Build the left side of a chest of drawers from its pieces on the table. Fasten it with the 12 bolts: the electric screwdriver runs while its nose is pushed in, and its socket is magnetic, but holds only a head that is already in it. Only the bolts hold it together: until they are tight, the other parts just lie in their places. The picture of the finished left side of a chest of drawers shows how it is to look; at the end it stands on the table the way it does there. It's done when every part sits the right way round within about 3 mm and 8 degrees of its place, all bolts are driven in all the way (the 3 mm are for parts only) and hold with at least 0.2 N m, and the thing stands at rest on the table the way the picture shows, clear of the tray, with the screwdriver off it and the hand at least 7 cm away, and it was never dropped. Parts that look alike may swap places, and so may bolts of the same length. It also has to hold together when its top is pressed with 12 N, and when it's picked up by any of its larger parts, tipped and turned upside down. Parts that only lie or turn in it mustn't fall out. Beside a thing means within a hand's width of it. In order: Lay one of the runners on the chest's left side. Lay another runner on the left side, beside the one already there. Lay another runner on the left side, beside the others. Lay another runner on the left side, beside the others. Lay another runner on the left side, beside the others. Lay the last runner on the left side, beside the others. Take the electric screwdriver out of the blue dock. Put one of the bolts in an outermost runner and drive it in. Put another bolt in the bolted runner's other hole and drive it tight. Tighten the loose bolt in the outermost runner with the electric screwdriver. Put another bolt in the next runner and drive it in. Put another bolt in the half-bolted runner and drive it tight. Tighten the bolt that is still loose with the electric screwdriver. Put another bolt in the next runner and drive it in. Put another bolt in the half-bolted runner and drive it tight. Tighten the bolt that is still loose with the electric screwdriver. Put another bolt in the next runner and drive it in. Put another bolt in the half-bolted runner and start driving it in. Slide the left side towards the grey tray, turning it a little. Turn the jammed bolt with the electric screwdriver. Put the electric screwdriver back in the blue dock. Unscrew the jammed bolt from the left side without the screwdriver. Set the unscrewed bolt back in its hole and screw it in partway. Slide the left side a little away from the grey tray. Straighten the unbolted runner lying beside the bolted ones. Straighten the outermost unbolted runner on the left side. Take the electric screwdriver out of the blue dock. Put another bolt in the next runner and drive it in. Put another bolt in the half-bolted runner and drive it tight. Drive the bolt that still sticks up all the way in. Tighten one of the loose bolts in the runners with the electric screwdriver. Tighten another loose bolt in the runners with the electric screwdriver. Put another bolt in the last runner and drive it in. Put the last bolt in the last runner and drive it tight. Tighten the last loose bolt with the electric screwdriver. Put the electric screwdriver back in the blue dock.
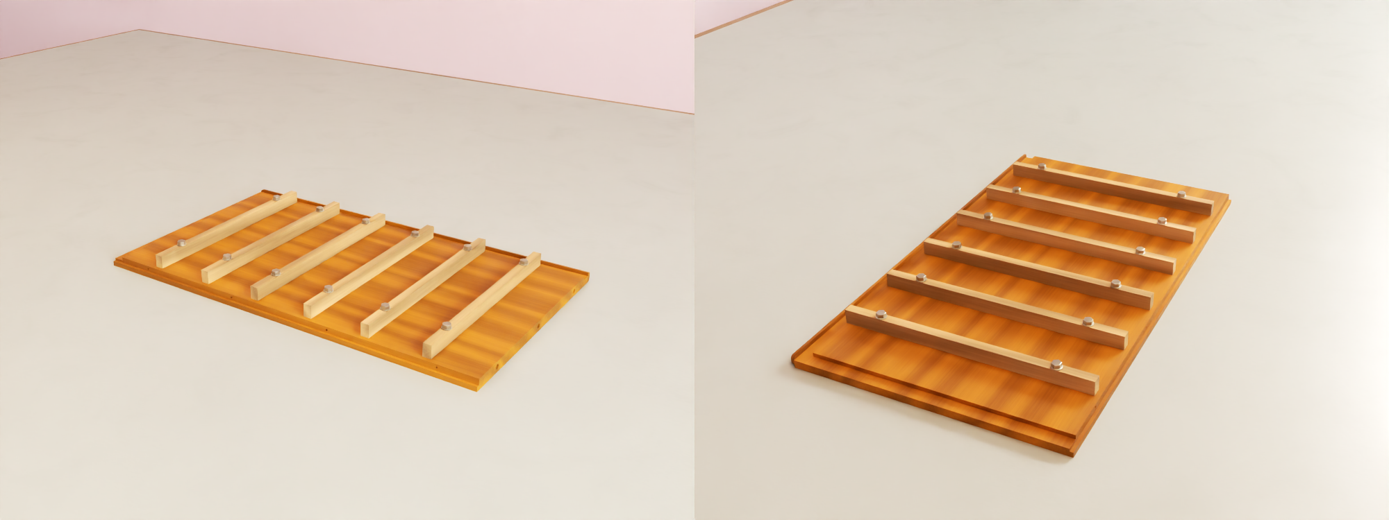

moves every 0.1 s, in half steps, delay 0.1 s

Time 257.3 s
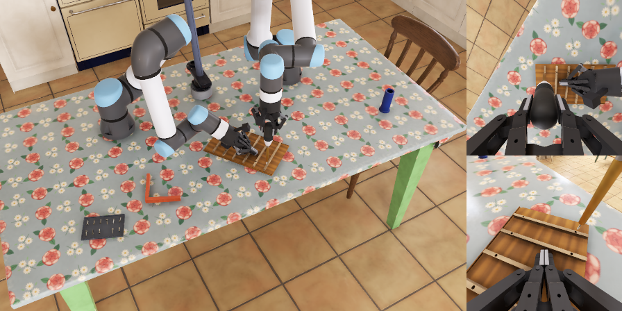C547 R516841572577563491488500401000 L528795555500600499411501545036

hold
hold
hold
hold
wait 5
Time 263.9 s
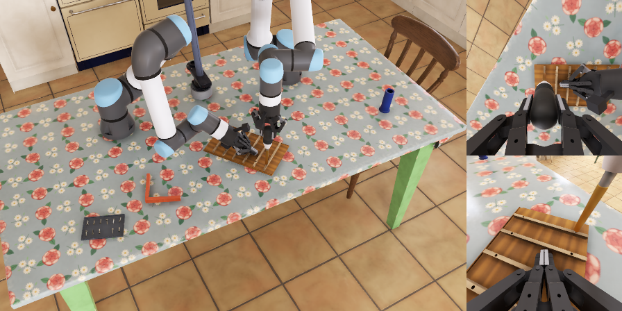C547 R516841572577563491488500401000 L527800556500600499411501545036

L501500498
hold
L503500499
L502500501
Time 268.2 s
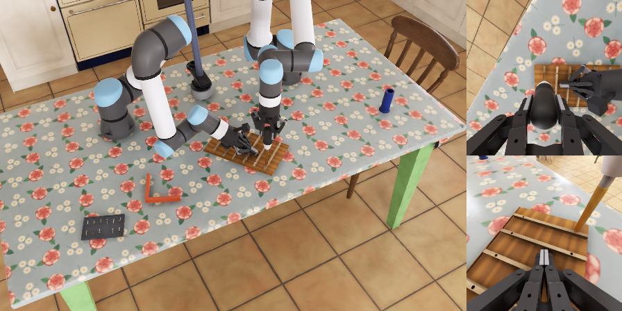C547 R516841572577563491488500401000 L527800556501600499411501545036

L500508500
L500510500
hold
hold
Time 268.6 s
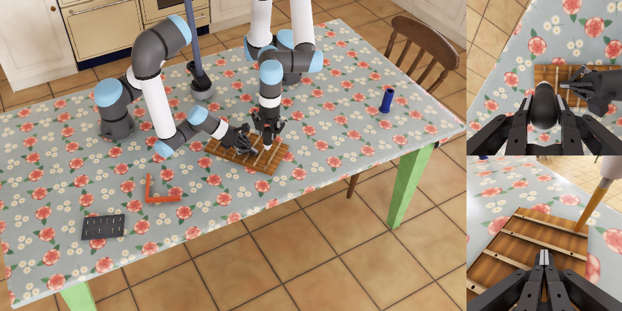C547 R516841572577563491488500401000 L527801556501600499411501545036

L502510501
hold
hold
hold
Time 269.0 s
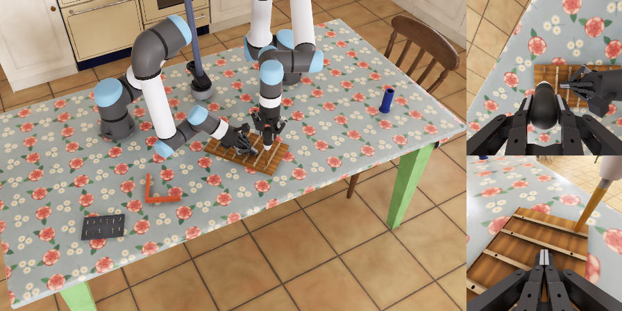C547 R516841572577563491488500401000 L528801556500600499411501545036

hold
hold
hold
hold
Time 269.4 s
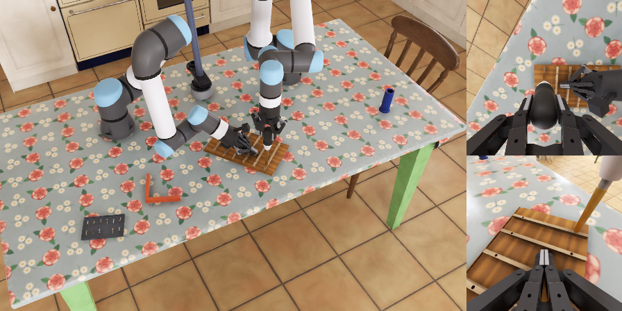C547 R516841572577563491488500401000 L527801556500600499411501545036

hold
hold
hold
hold
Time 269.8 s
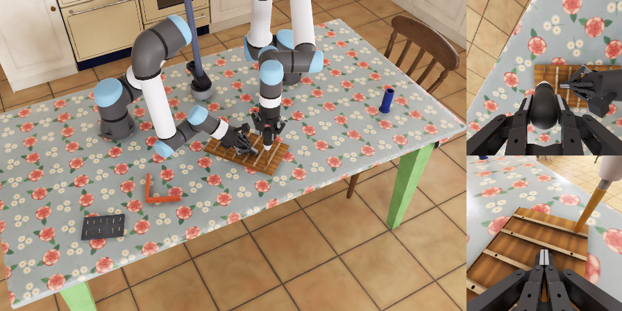C547 R516841572577563491488500401000 L527801556500600499411501545036

hold
hold
hold
hold
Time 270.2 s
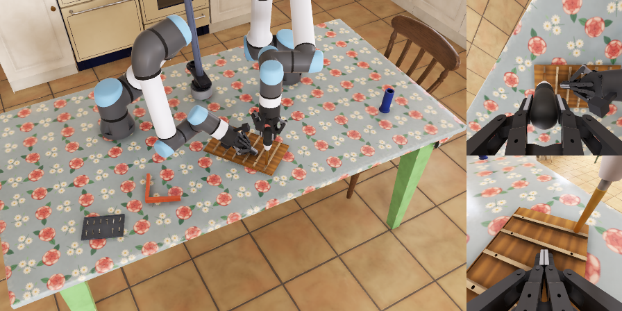C547 R516841572577563491488500401000 L527801556500600499411501545036

hold
hold
hold
hold
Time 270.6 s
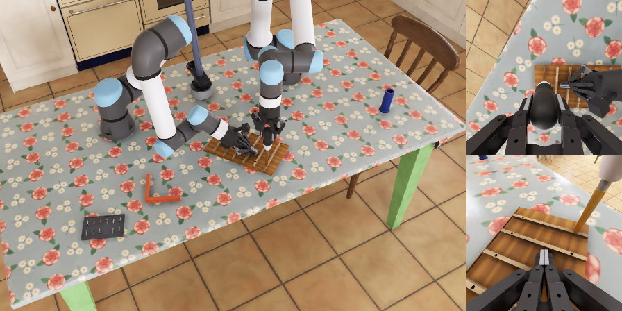C547 R516841572577563491488500401000 L527801556500600499411501545036

hold
hold
hold
hold
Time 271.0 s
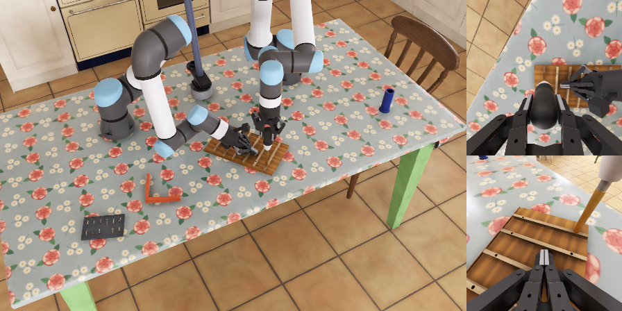C547 R516841572577563491488500401000 L527801556500600499411501545036

hold
hold
hold
hold
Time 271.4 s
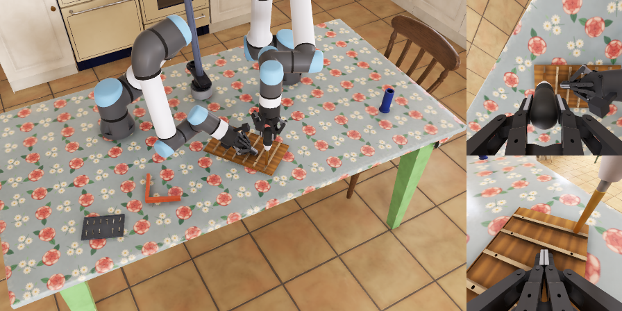C547 R516841572577563491488500401000 L527801556500600499411501545036

hold
hold
hold
hold
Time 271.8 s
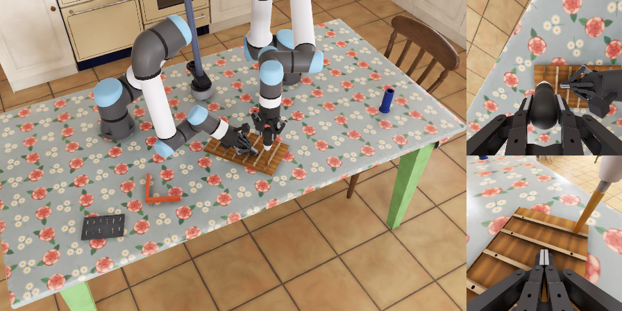C547 R516841572577563491488500401000 L527801556500600499411501545036

hold
hold
hold
hold
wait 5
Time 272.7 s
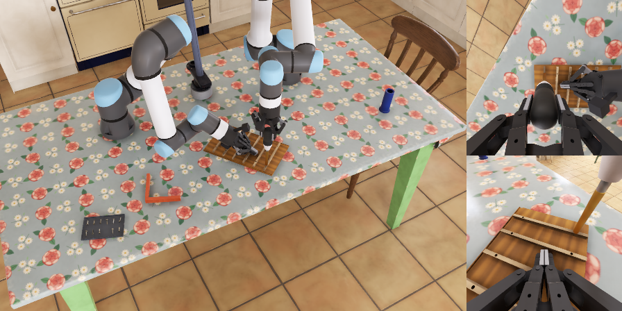C547 R516841572577563491488500401000 L527801556500600499411501545036

hold
hold
hold
hold
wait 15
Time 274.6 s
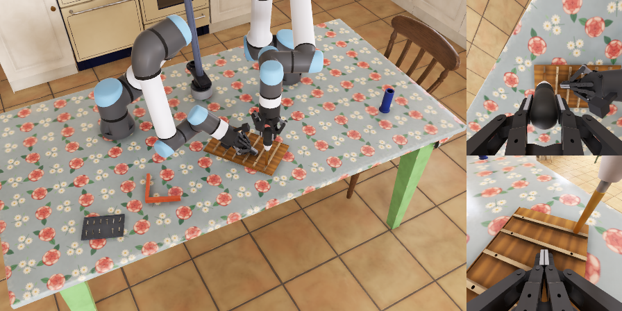C547 R516841572577563491488500401000 L527801556500600499411501545036

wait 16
L499504502
L499498502
L500488500
L500476500
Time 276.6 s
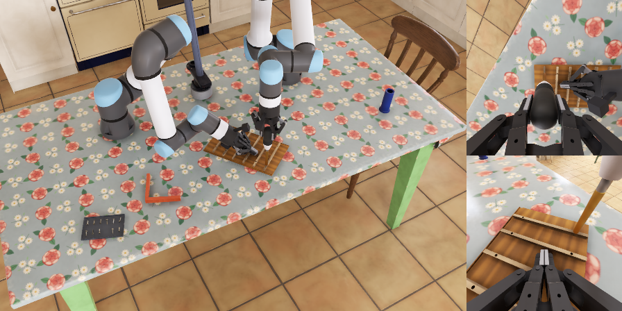C547 R516841572577563491488500401000 L527801556500600499411501545036

L500456500
L500438500
R500508500501502503514 L500426500
R497494501 L500424500
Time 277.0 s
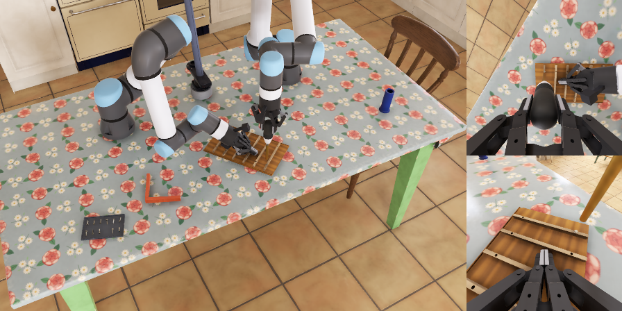C547 R516841572577563491488500401000 L527791556500600498411501545036

R491476505 L500430500
R474452504499500502489 L500448500
R452440501499498502500 L500466500
R426450489500492504500 L500484500
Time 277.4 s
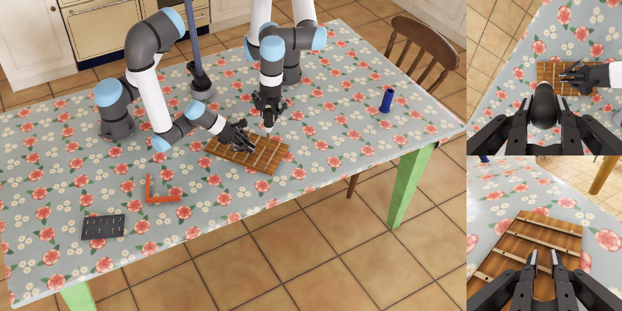C547 R511834572576564490488500401009 L527777556500600499411501545036

R411468474501484507500
R407480457501478512500
R410492447501472513500
R410500441500466515500
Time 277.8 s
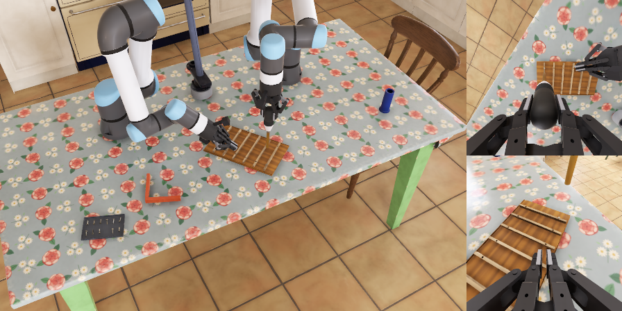C547 R493827565573568499500499400006 L527776556500600499411501545036

R409502438498464519503
R409502438497462521500
R411502443497460521500 L502498501
R413500444495458522500
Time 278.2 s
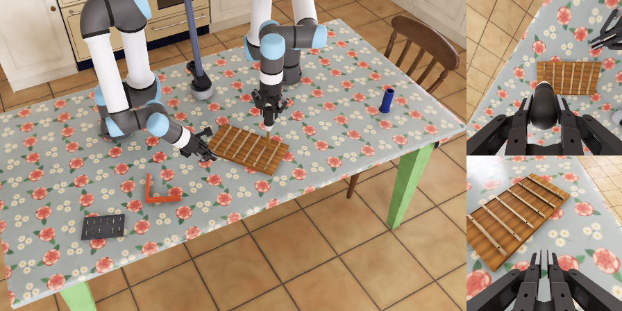C547 R473828552562576517527499404009 L527777556500600499411501545036

R413500444492456523500
R412500442490454522500
R414500442489454521500
R416502443487454520500
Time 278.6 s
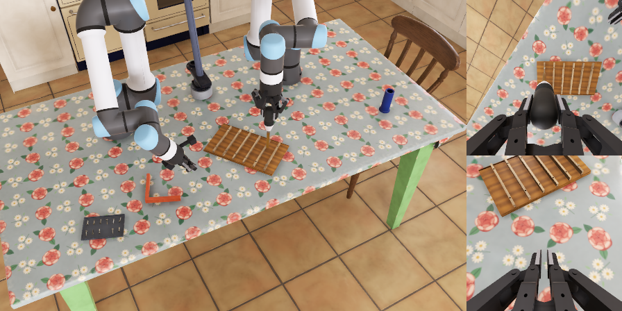C547 R454828540544585528557498418009 L528777556500600499411501545036

R416504443486454518500
R416504443486454518500
R416504443484456517500
R415502441483456514500
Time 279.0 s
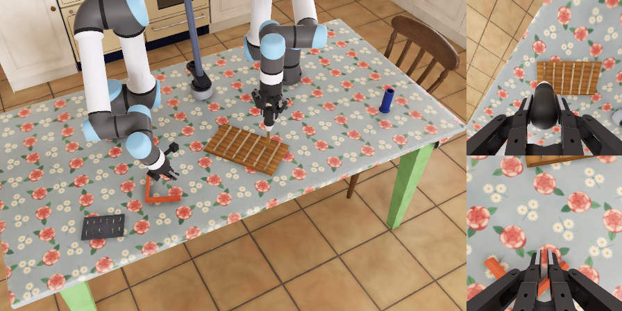C547 R436829528523593530581499441009 L528777556500600499411501545036

R415502439482454512500
R414502438480454511500
R413502440481456509500
R413504440482458507500
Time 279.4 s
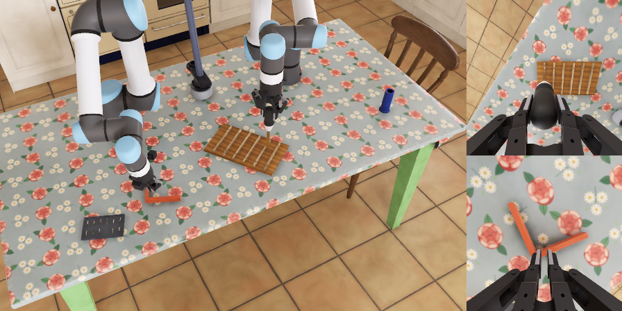C547 R417829515508597521596499471009 L528777556500600499411501545036

R414504438481460505500
R412502437481462505500
R412504437483464504500
R412508437484468502500
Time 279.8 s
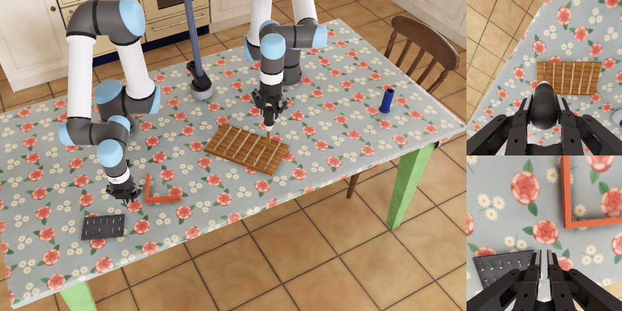C547 R398830502501600509600499500009 L528777556500600499411501545036

R415514439485472500500
R434526451489478500500
R454538466493484501500
R477536483495492502500
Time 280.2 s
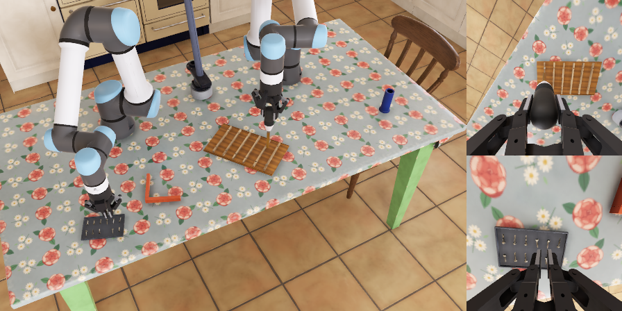C547 R382834490501600501598499519009 L528777556500600499411501545036

R491528496
R498516499
hold
hold
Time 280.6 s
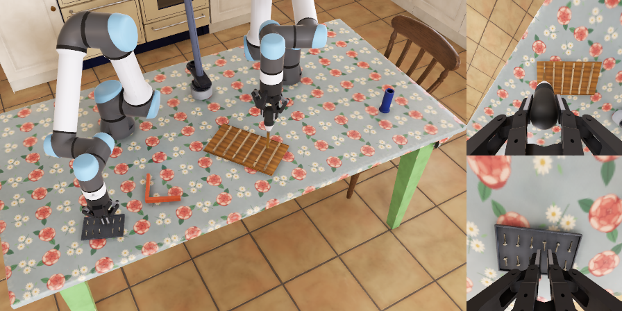C547 R380839489500600499598500521009 L528777556500600499411501545036

hold
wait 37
R500504500
R501506503
R501508503
